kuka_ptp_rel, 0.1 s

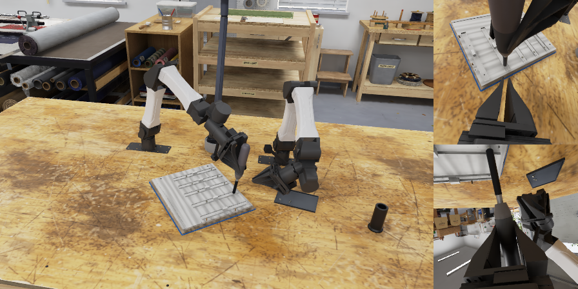R joints 56 18 101 -1 90 0, 361 148 138, 49 73 -47, -83 56 0, 31. L joints -12 15 118 60 41 72, 345 201 89, 1 -77 -64, -100 0 -1, 9. Camera 1373 222 798, -86 -14 -49, -17 99 2

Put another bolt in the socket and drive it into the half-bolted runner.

R: PTP_REL {A1 0.00, A2 -0.28, A3 0.76, A4 -1.00, A5 -0.04, A6 0.00}
R: GRIP(26.6)
